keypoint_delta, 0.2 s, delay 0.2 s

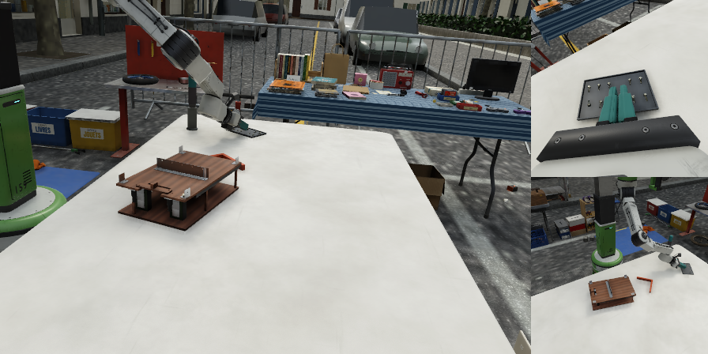R -58 471 1778, 57 47 68, 77 0 -64, 6. Base. Camera 1266, 2 36 93, 100 -7 0

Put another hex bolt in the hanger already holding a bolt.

R495475447501494501494490511 B500500500
